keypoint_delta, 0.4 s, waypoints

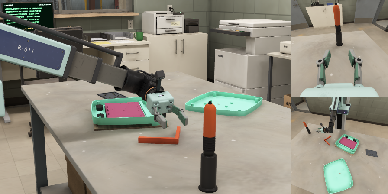R 78 351 1163, 34 26 -90, -94 3 -34, 53. Base. Camera 473, 0 23 97, 100 1 0

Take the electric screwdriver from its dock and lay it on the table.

R537528383517439503512435491 B500500500
